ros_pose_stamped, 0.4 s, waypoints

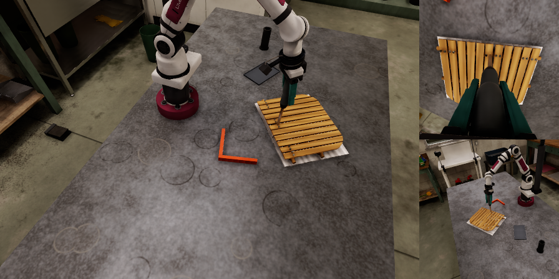R 409 22 170, 16 10 -98, -57 82 -1, 34. Camera 403 -648 745, -23 56 -79, 93 38 0
pose: {position: {x: 0.4094, y: 0.0216, z: 0.1698}, orientation: {x: -0.300, y: 0.949, z: 0.022, w: 0.093}}
gripper: {position: 0.0344}

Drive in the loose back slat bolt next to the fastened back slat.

pose: {position: {x: 0.4082, y: 0.0221, z: 0.1703}, orientation: {x: -0.300, y: 0.949, z: 0.027, w: 0.089}}
gripper: {position: 0.0245}
